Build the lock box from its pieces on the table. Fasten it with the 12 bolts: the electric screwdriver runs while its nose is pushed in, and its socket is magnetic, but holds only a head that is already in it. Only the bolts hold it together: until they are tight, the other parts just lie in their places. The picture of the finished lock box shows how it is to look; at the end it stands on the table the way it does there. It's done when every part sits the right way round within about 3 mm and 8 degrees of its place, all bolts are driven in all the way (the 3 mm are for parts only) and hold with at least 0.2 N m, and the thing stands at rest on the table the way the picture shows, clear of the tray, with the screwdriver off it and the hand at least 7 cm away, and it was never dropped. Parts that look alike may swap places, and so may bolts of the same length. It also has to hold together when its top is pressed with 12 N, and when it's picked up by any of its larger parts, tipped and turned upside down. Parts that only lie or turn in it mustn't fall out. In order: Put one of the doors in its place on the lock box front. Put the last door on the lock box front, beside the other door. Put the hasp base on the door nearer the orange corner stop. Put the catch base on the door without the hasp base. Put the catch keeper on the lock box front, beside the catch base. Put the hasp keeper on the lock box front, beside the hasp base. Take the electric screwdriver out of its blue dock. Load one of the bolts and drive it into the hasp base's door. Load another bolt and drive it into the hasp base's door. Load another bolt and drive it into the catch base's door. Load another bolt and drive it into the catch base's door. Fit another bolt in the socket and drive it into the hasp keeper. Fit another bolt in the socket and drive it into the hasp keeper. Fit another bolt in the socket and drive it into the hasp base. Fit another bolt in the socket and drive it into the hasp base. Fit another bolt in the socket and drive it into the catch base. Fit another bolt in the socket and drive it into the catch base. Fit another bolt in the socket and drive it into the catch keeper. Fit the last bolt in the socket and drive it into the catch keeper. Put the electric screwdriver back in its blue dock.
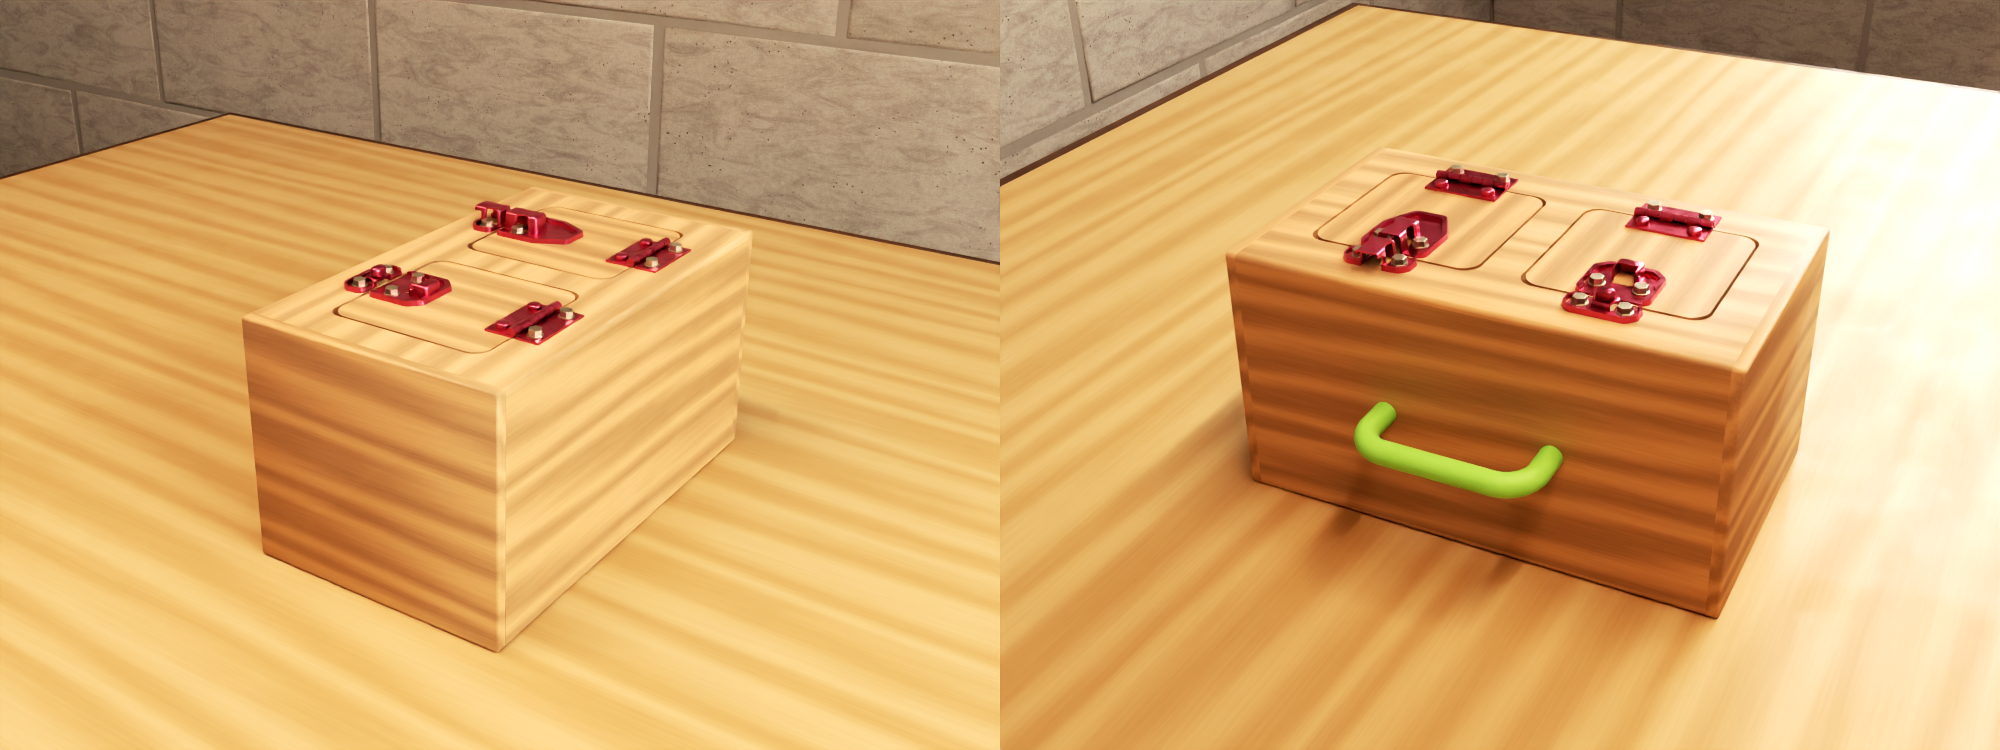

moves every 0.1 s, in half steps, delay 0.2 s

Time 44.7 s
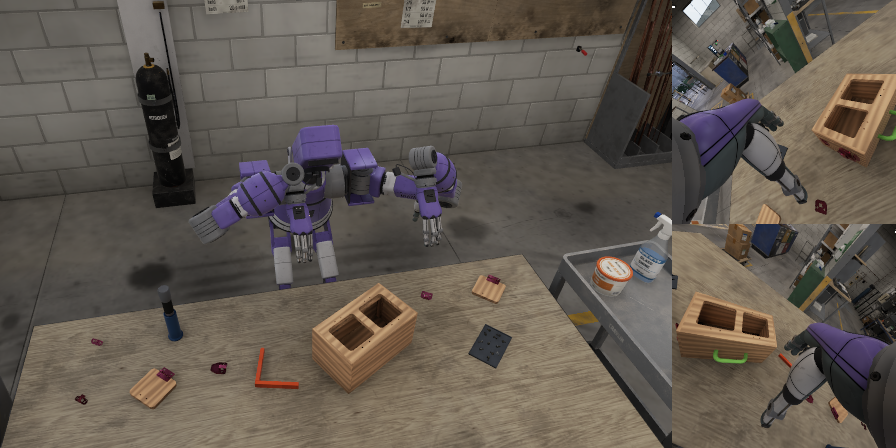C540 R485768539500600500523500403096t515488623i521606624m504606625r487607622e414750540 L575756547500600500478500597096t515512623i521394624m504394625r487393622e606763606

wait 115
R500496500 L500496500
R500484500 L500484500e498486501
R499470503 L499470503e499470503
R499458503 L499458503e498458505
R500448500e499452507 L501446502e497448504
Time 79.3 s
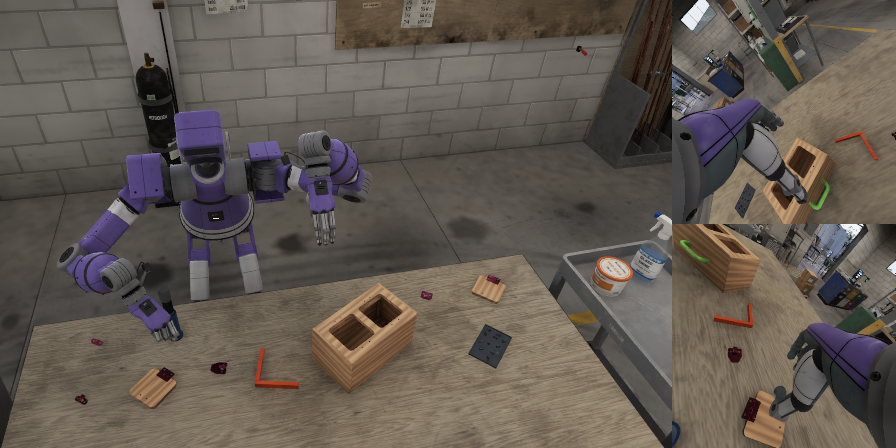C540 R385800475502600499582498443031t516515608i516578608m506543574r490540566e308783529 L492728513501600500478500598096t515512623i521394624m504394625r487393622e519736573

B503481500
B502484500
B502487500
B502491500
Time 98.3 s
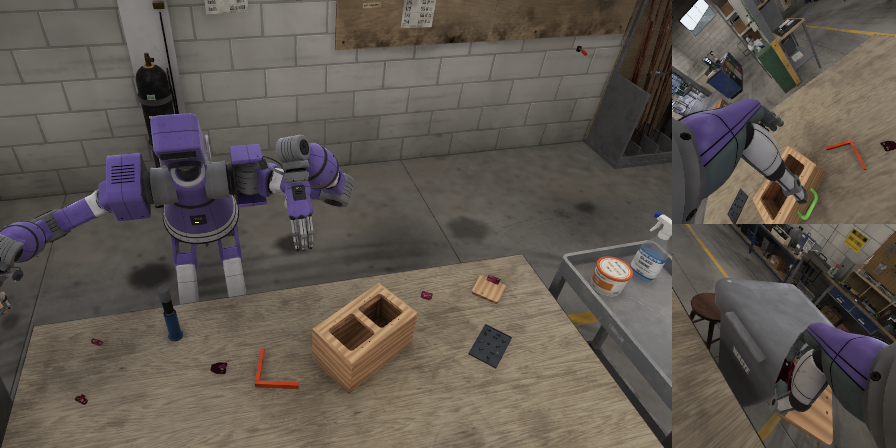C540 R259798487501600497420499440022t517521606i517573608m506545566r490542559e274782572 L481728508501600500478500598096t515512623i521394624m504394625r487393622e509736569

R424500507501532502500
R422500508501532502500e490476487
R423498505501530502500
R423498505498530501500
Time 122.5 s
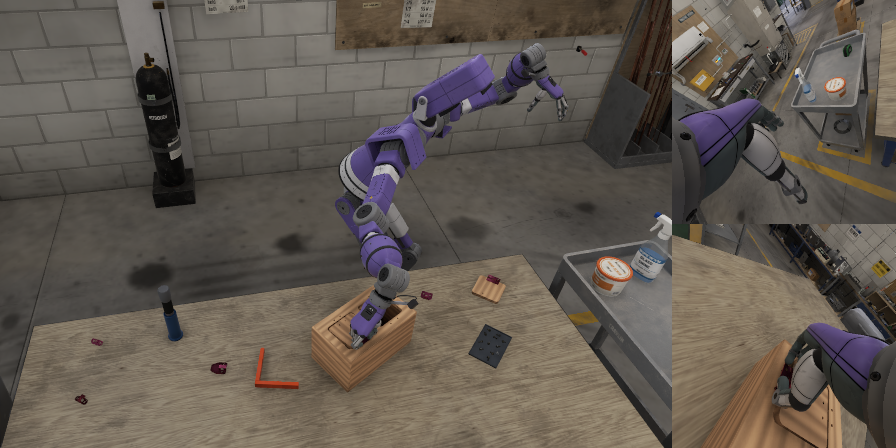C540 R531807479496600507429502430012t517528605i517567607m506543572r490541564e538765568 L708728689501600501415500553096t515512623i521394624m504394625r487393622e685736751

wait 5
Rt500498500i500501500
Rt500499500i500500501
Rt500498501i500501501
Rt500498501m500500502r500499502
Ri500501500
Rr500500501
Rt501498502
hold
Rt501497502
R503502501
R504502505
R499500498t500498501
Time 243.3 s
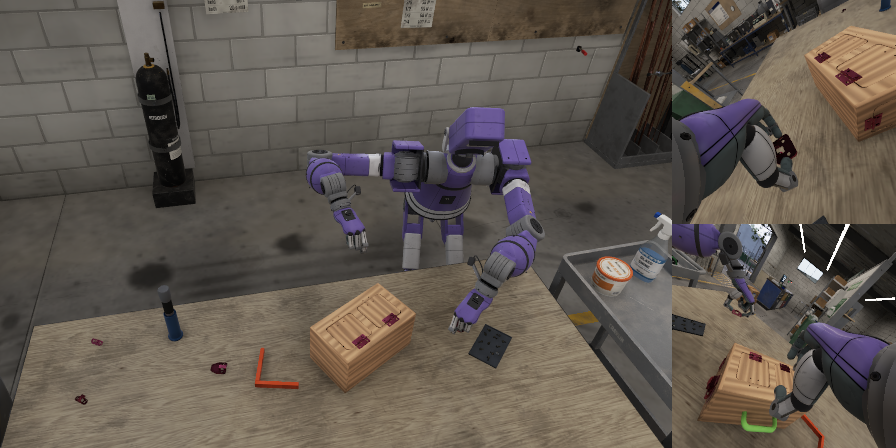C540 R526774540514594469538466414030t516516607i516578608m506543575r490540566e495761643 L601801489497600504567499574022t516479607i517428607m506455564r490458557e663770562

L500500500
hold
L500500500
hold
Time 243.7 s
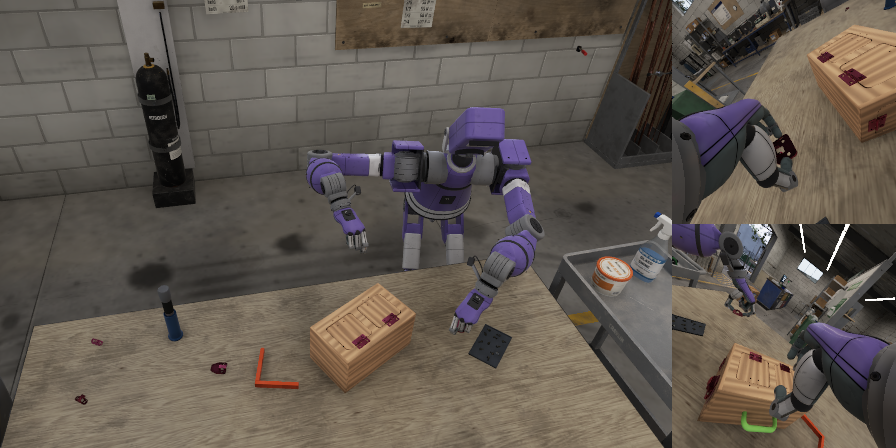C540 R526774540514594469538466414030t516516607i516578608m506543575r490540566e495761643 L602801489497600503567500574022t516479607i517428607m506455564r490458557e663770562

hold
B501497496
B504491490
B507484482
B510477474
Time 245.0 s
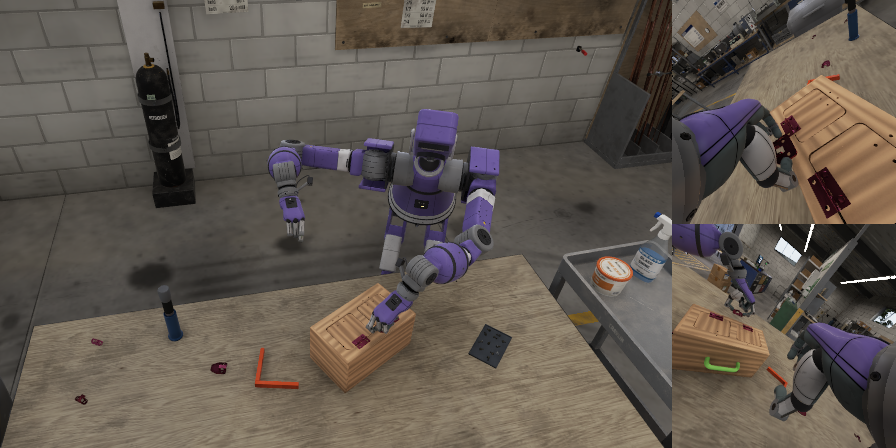C540 R474774555507594467519466408030t516516607i516578608m506543575r490540566e466761663 L536801488498600504581499558022t516479607i517428607m506455564r490458557e612770547

B506486483
B503493492
hold
hold
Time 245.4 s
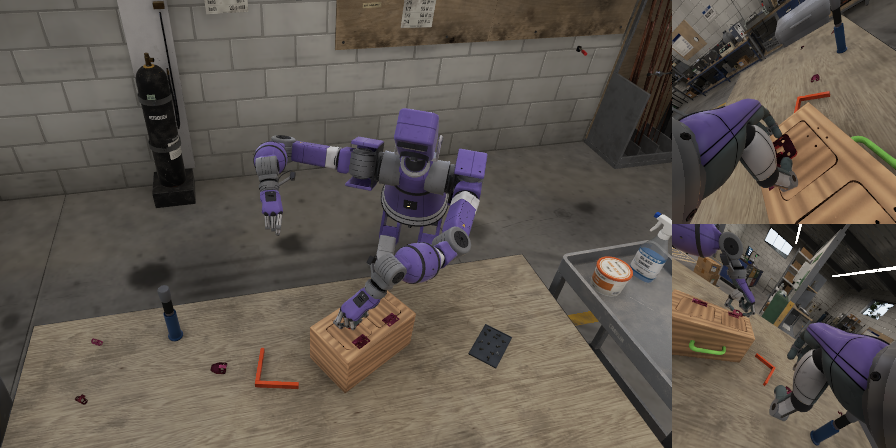C540 R461774560505594466514466407030t516516607i516578608m506543575r490540566e459761668 L520801491498600504584499554022t516479607i517428607m506455564r490458557e599769545

hold
hold
hold
hold
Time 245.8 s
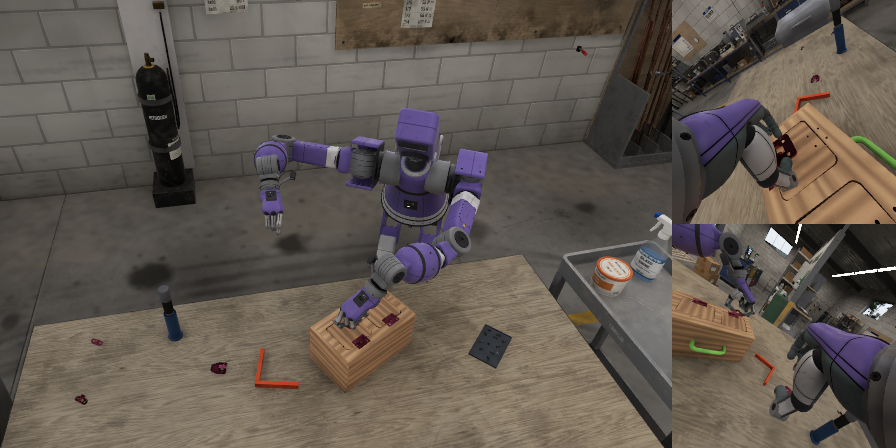C540 R462774560505594466514466407030t516516607i516578608m506543575r490540566e459761668 L521800490498600504584500554022t516479607i517428607m506455564r490458557e600770545

hold
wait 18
L497502504
L494506505500498500500
L490512511501496502500
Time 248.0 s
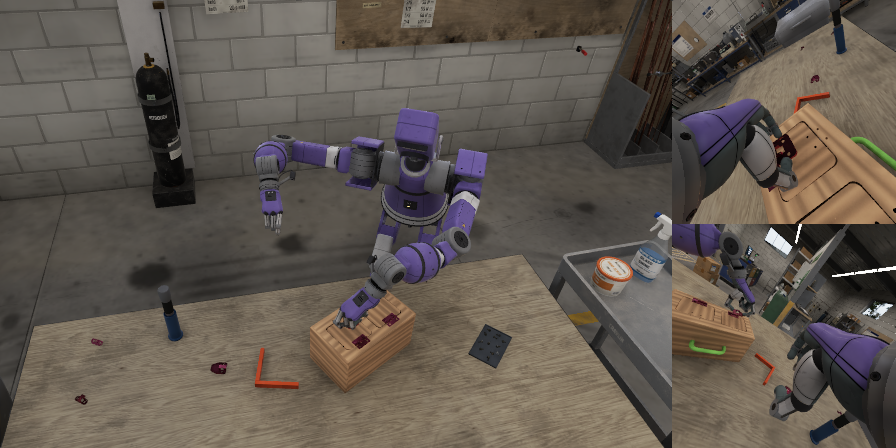C540 R462774560505594466514466407030t516516607i516578608m506543575r490540566e459761668 L521801491498600504584500554022t516479607i517428607m506455564r490458557e600770545

L483516517504496503500
L481520520504496503500
L479522521503496501500
L482522517503496501500
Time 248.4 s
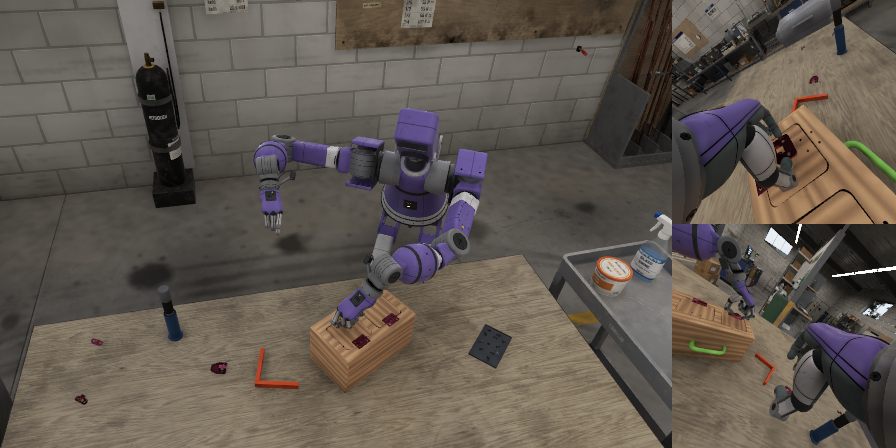C540 R462774560505594466514466407030t516516607i516578608m506543575r490540566e459761668 L517804494496600506583500556022t516479607i517428607m506455564r490458557e599773545

L488518512501496502500
L493516508
L499514503
L500512500
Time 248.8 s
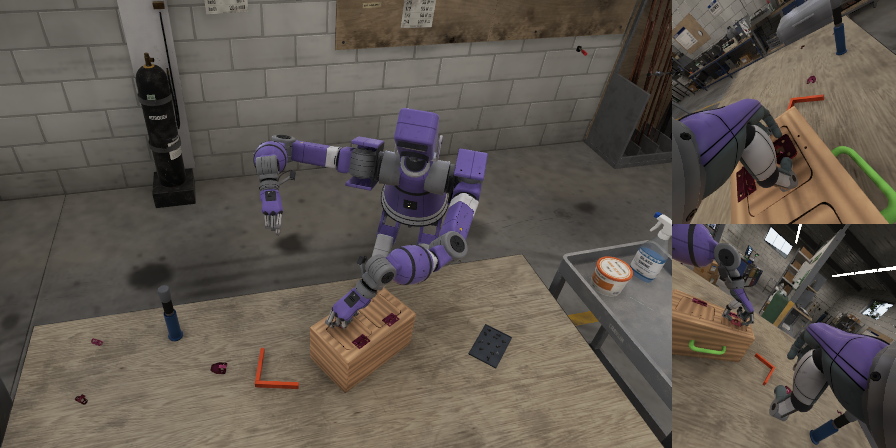C540 R462774560505594466514466407030t516516607i516578608m506543575r490540566e459761668 L515808497495600506581500558022t516479607i517428607m506455564r490458557e599776546

L500508500t501497499
Lt500499500i500501500
Lt500501500i500499500
L500500500
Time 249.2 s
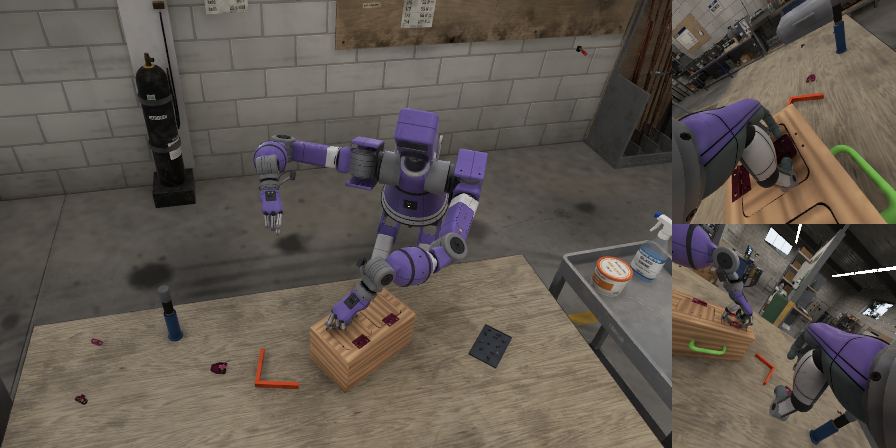C540 R462774560505594466514466407030t516516607i516578608m506543575r490540566e459761668 L514810497495600506581500558022t517479607i517428607m506455564r490458557e599777546

Lt500503500i500498500
Lt499505500i499494500m500501504r500501503
Lm500501507r500501505
Lm500501507r500502506
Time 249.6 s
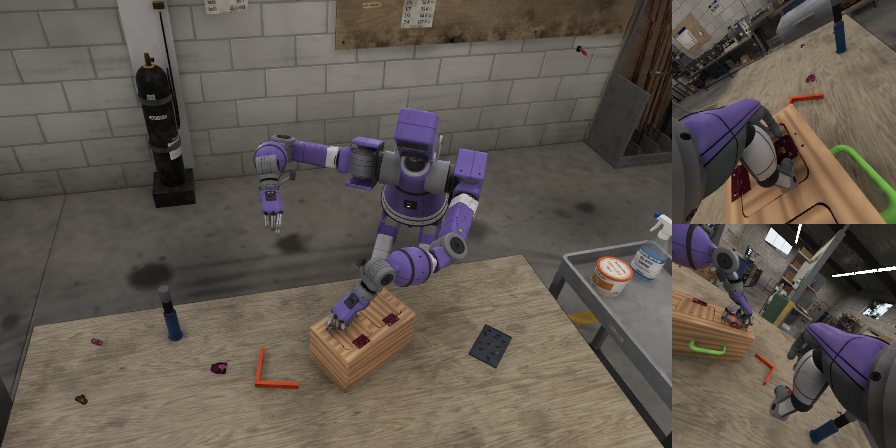C540 R462774560505594466514466407030t516516607i516578608m506543575r490540566e459761668 L514810497495600506581500558026t517482607i516426608m506456565r490458558e599777546

Lt500501500i500499500m500500506r500501505
Lr500500504
Lr500500502
Lm500500501
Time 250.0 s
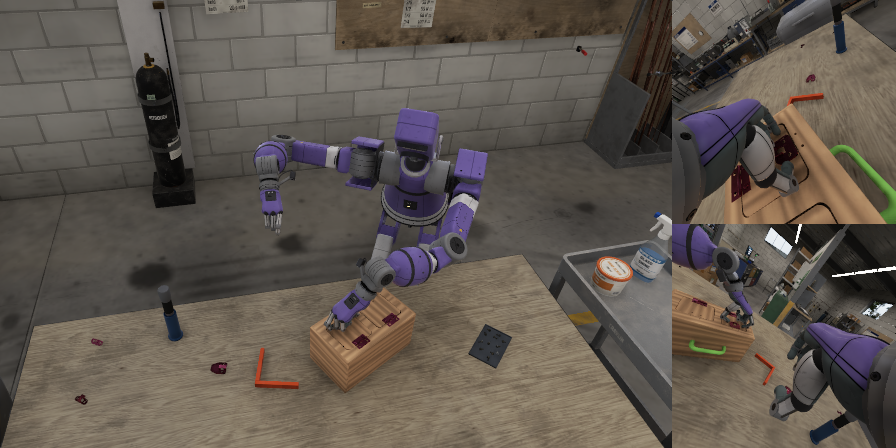C540 R462774560505594466514466407030t516516607i516578608m506543575r490540566e459761668 L514810497495600506581500558030t516484607i516422607m506457573r490460565e599777546

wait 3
L500498500
L500496500r500500501
L502490499
L504482498
L506476495
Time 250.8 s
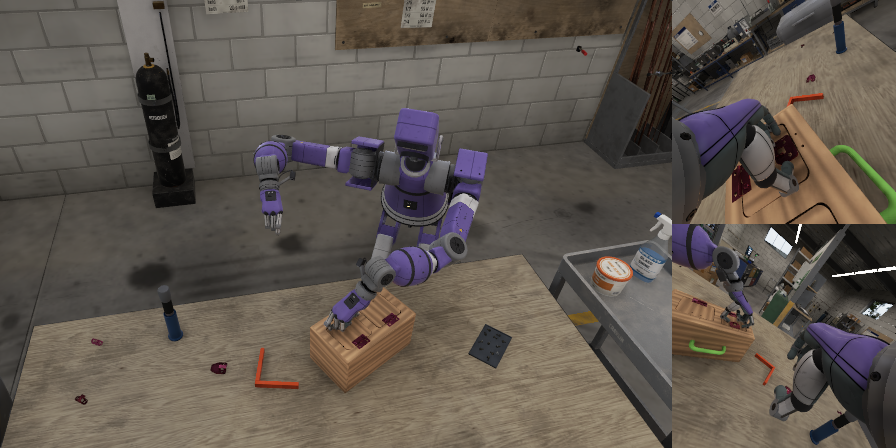C540 R462774560505594466514466407030t516516607i516578608m506543575r490540566e459761668 L515809497495600506581500558030t516484607i516422607m506457574r490460566e599776546

L513474490
L520474486
L525476482
L523480483
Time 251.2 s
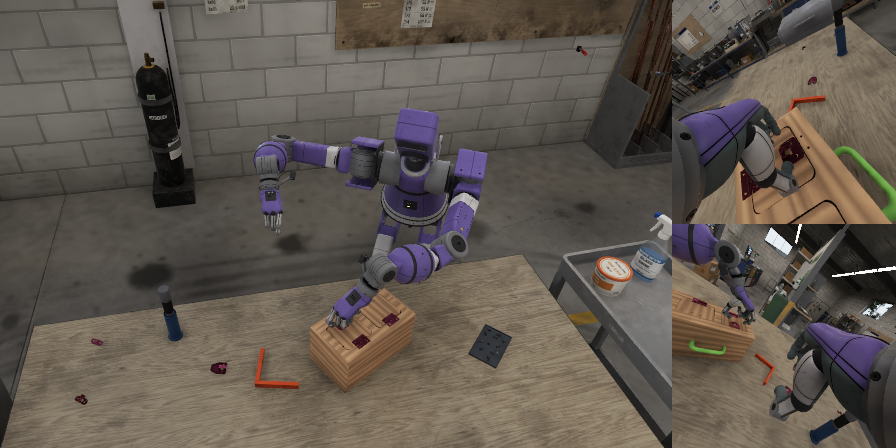C540 R462774560505594466514466407030t516516607i516578608m506543575r490540566e459761668 L517804495495600506581500558030t516484607i516422607m506457574r490460566e600773545

L515488489
L508492494
hold
hold
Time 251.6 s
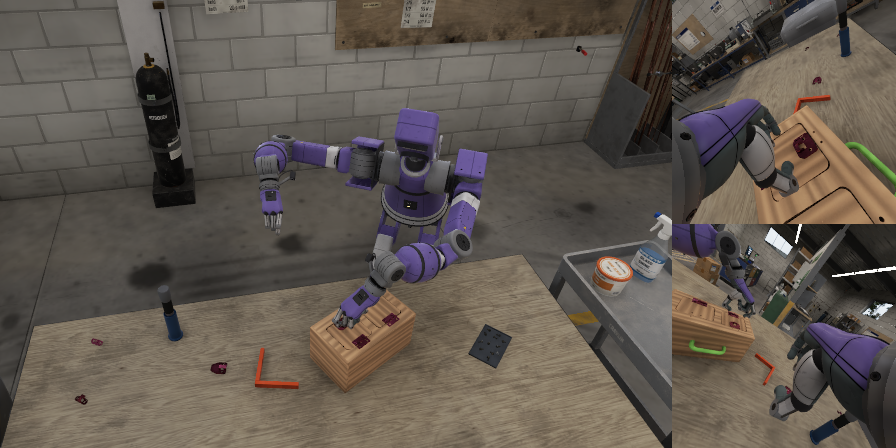C540 R462774560505594466514466407030t516516607i516578608m506543575r490540566e459761668 L521800492495600506581500558030t516484607i516422607m506457574r490460566e602772544

hold
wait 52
R500494500e501490502 L502494499
R500478500e503470505 L502478499e488490508
R501462502498500501500e503448507 L500458500e480480514
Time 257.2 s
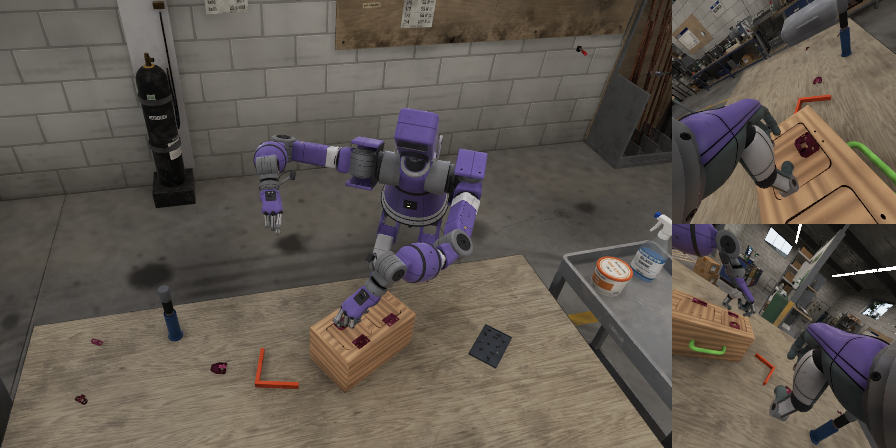C540 R462773560505594466514466407030t516516607i516578608m506543575r490540566e459761668 L521800492495600506581500558030t516484607i516422607m506457574r490460566e602771544

R501452502e503438507 L498450501e477466517
R500446500e503434505 L500444500e480454518
R500448500e502434504 L500450500e481452520
R500460500e501446502 L500462500e482458519
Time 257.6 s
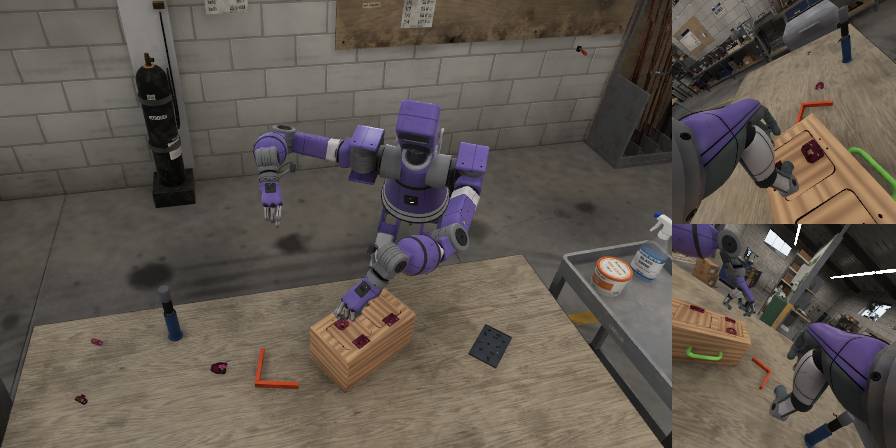C540 R462763560505594465514465407030t516516607i516578608m506543575r490540566e460748669 L521789492495600506581500558030t516484607i516422607m506457574r490460566e597764547

R499478498502500499500e501462502 L500482500e484476518
L500498500
R499504498 L500506500
R500502500
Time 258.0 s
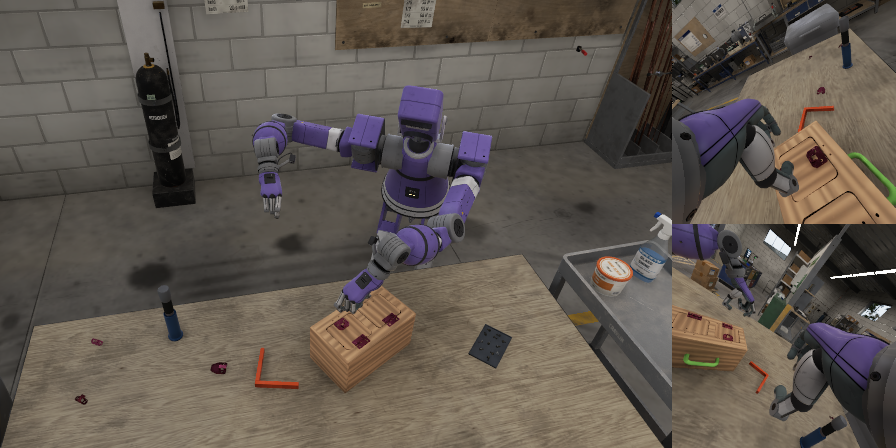C540 R462757560505594466514466407030t516516607i516578608m506543575r490540566e460740670 L521784492495600506581500558030t516484607i516422607m506457574r490460566e594758551

L500496500500500500500
L500496500
hold
hold
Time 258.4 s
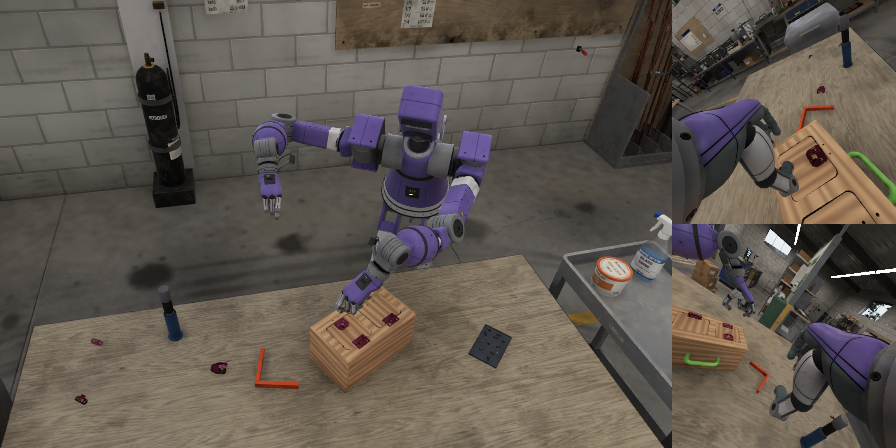C540 R462758560505594466514466407030t516516607i516578608m506543575r490540566e460740670 L521784492495600507581500558030t516484607i516422607m506457574r490460566e594759551

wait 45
L504500500
L514502502
L531506505500498500500
L549508510500496500500e554542488
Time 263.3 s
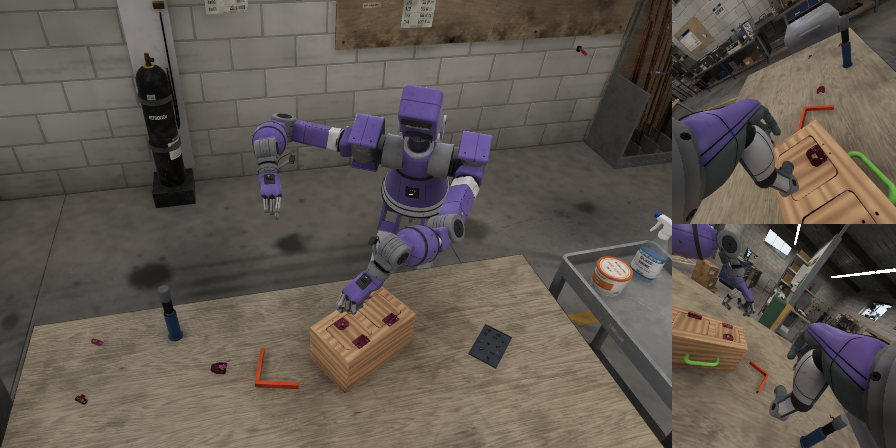C540 R462758560505594466514466407030t516516607i516578608m506543575r490540566e460740670 L522784492495600506581500558030t516484607i516422607m506457574r490460566e596760550

L567512515500494500500
L583514517500492500500
L594516518501492497500
L597516519501492497500
